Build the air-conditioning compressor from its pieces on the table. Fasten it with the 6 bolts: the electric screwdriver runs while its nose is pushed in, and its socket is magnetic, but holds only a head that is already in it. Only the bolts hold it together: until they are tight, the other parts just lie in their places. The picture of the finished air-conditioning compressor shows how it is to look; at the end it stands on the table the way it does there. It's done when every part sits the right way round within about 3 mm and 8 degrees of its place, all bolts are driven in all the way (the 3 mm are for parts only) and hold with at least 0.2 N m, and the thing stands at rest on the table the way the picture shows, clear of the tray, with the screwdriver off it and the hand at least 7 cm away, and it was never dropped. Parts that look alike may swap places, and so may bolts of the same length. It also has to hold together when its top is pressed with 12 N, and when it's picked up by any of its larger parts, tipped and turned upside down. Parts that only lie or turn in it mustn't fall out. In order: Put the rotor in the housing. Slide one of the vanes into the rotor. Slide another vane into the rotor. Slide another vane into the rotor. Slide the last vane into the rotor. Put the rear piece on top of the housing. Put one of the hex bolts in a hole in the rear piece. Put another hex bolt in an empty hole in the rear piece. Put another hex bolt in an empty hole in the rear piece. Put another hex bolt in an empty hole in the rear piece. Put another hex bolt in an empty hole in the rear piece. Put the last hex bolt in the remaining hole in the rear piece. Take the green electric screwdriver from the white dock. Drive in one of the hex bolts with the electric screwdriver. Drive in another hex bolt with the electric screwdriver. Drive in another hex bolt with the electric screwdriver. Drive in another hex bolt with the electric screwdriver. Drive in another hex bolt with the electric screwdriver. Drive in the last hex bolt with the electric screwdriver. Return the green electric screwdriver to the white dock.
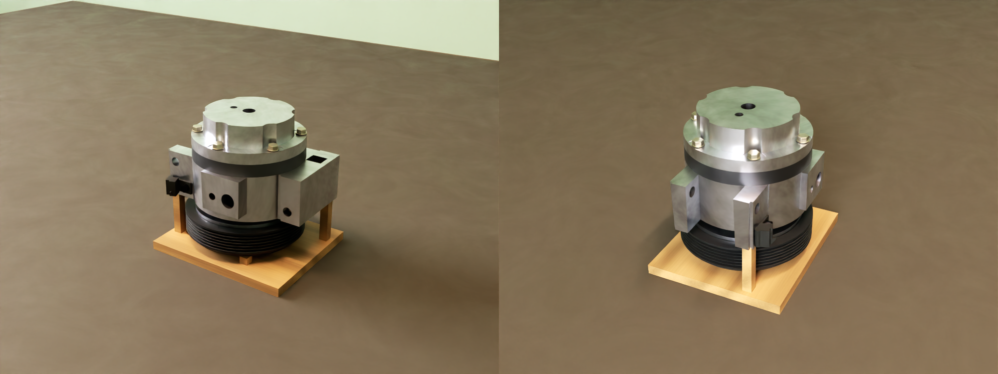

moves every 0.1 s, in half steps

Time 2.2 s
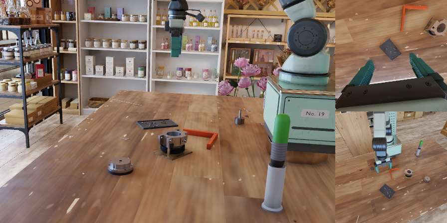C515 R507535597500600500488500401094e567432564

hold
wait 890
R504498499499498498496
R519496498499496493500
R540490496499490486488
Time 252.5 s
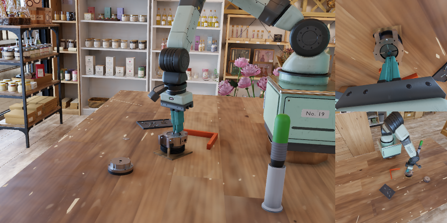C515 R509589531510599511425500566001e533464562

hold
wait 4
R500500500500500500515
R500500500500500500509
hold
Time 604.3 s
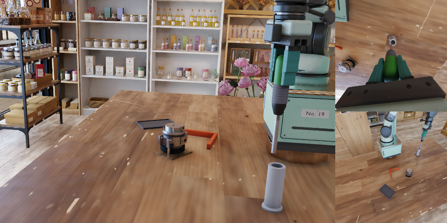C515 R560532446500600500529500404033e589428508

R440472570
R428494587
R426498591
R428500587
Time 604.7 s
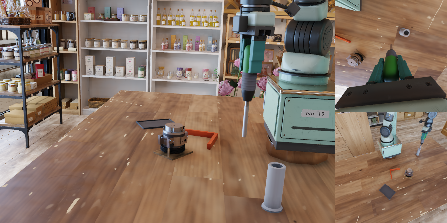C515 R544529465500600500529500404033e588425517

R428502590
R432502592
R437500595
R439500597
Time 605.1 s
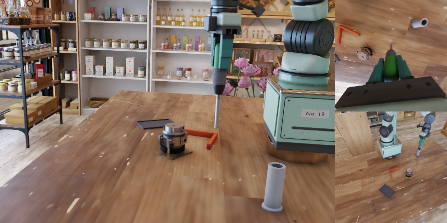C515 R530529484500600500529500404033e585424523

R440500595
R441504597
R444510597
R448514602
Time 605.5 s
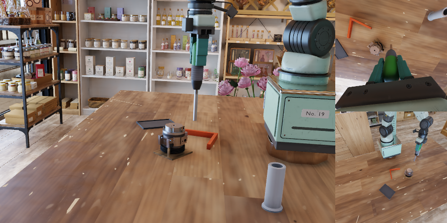C515 R517531505500600500529500404033e580425528

R454516600
R465520581
R477526559
R488530533
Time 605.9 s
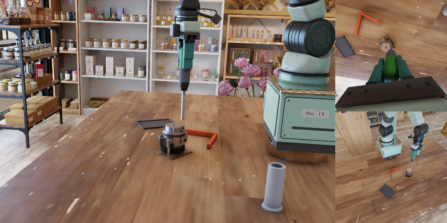C515 R511536521500600500529500404033e574426532

R496530511
R502518499
R500506497
hold
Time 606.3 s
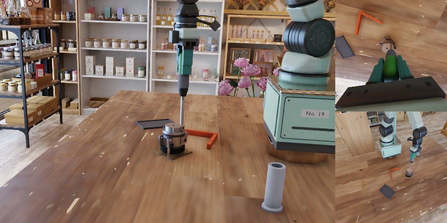C515 R511540521500600500529500404033e571428531

hold
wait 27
R502500499
R503502498
R502504496
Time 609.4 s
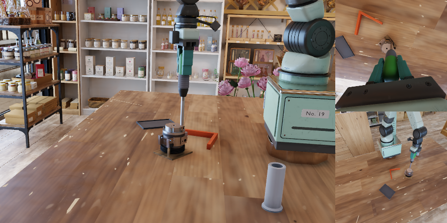C515 R511540521500600500529500404033e571428531

R502506499
R500508500
R498508501
R498506501
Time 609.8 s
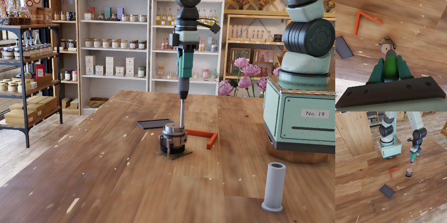C515 R511542521500600500529500404033e570428531

R500504500
R500504500
R500498500
hold
hold
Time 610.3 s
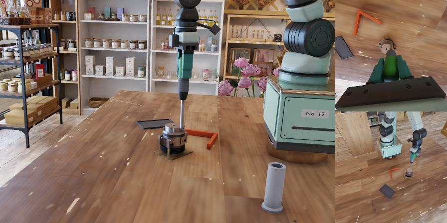C515 R511543521500600500529500404033e570429531

hold
hold
hold
hold
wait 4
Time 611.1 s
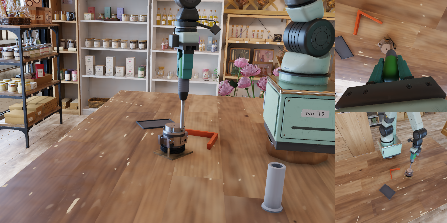C515 R511543521500600500529500404033e570429531

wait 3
R500502500
R500508500
R502512499
R502510499
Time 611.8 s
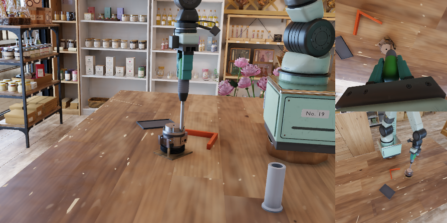C515 R511544521500600500529500404033e569429531

hold
R500508500
hold
R500508500
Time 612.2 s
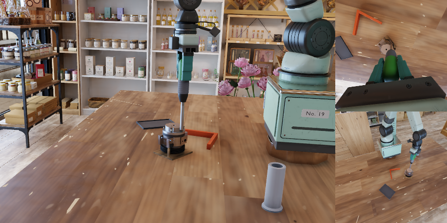C515 R511544521500600500529500404033e569429530

hold
R500508500
R500508500
R501510502
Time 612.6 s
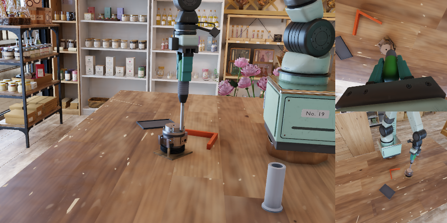C515 R511545521500600500529500404033e568429530

hold
hold
R500508500
hold
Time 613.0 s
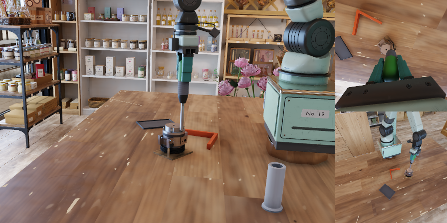C515 R511545521500600500529500404033e568429530

R502510499
hold
hold
hold
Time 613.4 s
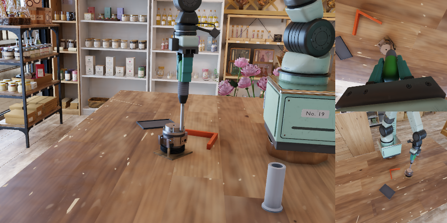C515 R511545521500600500529500404033e568430530

hold
R501510502
hold
hold
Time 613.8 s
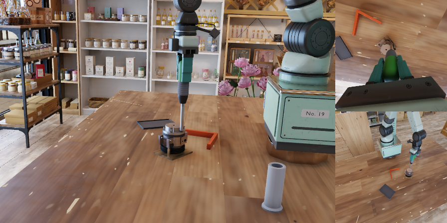C515 R511546521500600500529500404033e568430530

R500510500
hold
hold
hold
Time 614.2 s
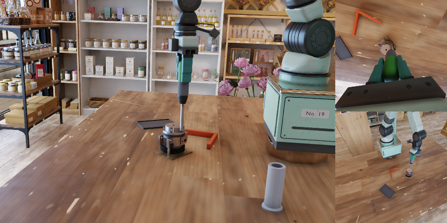C515 R511546521501600500529500404033e568430530

R503510500
hold
hold
R500510500
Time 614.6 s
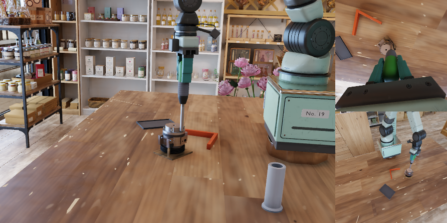C515 R511546521500600500529500404033e568430530

hold
hold
hold
R501510502
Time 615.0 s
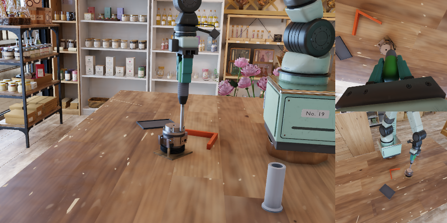C515 R511546521500600500529500404033e568430530

hold
hold
R500510500
hold
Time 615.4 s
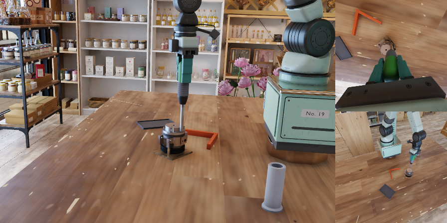C515 R511546521500600500529500404033e568430530

hold
hold
R501510502
hold
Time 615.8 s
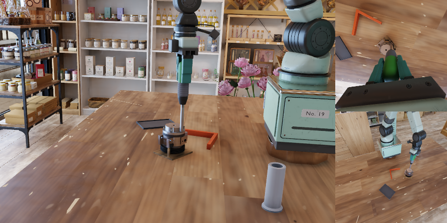C515 R511546521500600500529500404033e567430530

hold
R502510499
hold
R500510500
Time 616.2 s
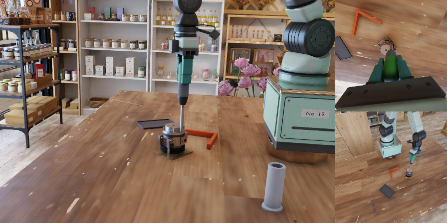C515 R511547521500600500529500404033e567430530

hold
hold
hold
hold
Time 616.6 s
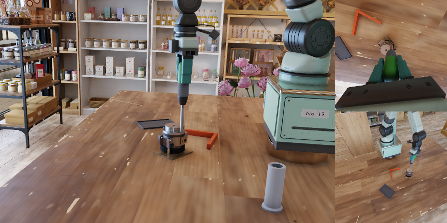C515 R511547521500600500529500404033e567430530

Re489502529
hold
R501510502
hold
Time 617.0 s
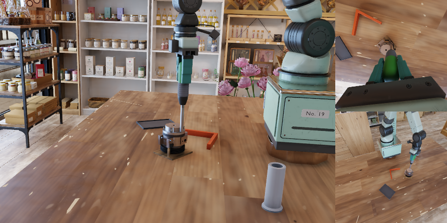C515 R511546521500600500529500404033e567430534

hold
R501504502
R503488500
R501472502
R497460502
